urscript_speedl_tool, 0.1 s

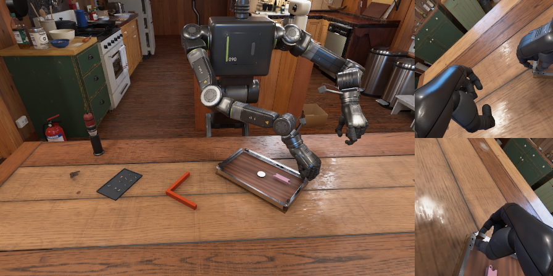R 374 614 686, 8 100 0, 69 -5 -72, 4, tips 15 34 124, 16 61 125, 6 45 66, -10 42 59, -22 41 53. L 507 496 751, 0 100 0, -5 0 100, 19, tips 17 -23 106, 17 -71 107, 6 -44 74, -10 -40 66, -21 -39 60. Base. Camera 658, 0 54 84, 100 0 0

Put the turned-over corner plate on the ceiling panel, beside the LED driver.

speedl(in_tool([0.000, 0.000, 0.000, 0.00, 0.00, 0.00]), a=5) # right
rq_move(228) # right
set_thumb([0.000, 0.000, 0.000]) # right
set_index([0.003, -0.021, 0.000]) # right
set_middle([0.000, 0.019, 0.027]) # right
set_ring([0.000, -0.003, 0.024]) # right
set_little([0.000, 0.001, 0.011]) # right
speedl(in_tool([0.000, 0.000, 0.000, 0.00, 0.00, 0.00]), a=5) # left
rq_move(205) # left
set_thumb([0.000, 0.000, 0.000]) # left
set_index([0.000, 0.000, 0.000]) # left
set_middle([0.000, 0.000, 0.000]) # left
set_ring([0.000, 0.000, 0.000]) # left
set_little([0.000, 0.000, 0.000]) # left
set_base([0.000, 0.000, 0.00])
